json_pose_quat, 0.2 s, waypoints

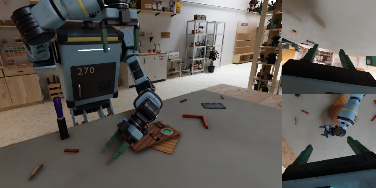R 498 -12 454, 0 0 -100, 0 100 0, 109. L 533 -99 85, -6 -79 -61, 100 -7 0, 67. Base. Camera 1024 -274 472, -80 51 -31, 55 84 -3
{"right": {"position": [0.498, -0.012, 0.454], "rotation": [0.001, 0.001, -1.000, 0.000], "gripper": 0.109}, "left": {"position": [0.533, -0.099, 0.085], "rotation": [0.299, 0.658, 0.612, -0.321], "gripper": 0.067}, "base": [0.000, 0.000, 0.000]}

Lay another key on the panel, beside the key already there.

{"right": {"position": [0.497, -0.014, 0.451], "rotation": [-0.001, -0.014, -1.000, -0.001], "gripper": 0.087}, "left": {"position": [0.533, -0.099, 0.086], "rotation": [0.299, 0.659, 0.612, -0.321]}}
